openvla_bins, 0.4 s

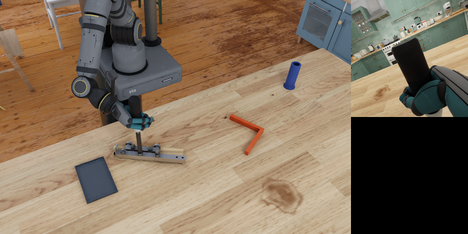R -74 9 947, 92 15 37, 16 72 -68, 0, tips 12 39 101, 18 38 103, 4 37 102. Base. Camera 846, 1 -72 -70

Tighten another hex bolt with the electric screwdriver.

128 131 130 128 128 128 0 129 128 127 128 128 128 128 128 128 128 128 128
